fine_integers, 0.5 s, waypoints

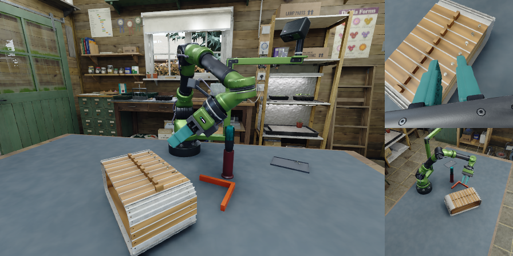R 416 70 208, -2 -77 -64, -100 4 -1, 24. Camera 864 198 366, -95 -17 -26, -18 98 0
41634,7001,20787,16650,-17311,7856,2421

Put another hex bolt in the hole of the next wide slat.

38426,6836,20064,12256,-22914,3689,2421
